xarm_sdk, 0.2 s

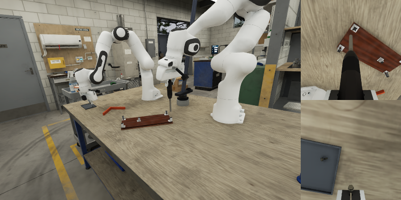R 553 -534 818, -14 -3 -99, -19 98 0, 2. L 308 130 1003, 0 -23 -97, 100 1 0, 28. Camera 923 667 1168, -62 -72 -30, -74 67 -7
right.set_servo_cartesian([552.8, -533.7, 818.3, -179.9, -8.4, -169.2])
right.set_gripper_position(19)
left.set_servo_cartesian([307.6, 130.0, 1003.3, 179.9, 13.3, 90.4])
left.set_gripper_position(300)

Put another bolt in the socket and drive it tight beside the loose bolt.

right.set_servo_cartesian([535.6, -478.8, 823.9, -180.4, -16.5, -180.2])
right.set_gripper_position(0)
left.set_servo_cartesian([307.4, 130.2, 1004.3, 179.9, 13.4, 90.4])
left.set_gripper_position(0)
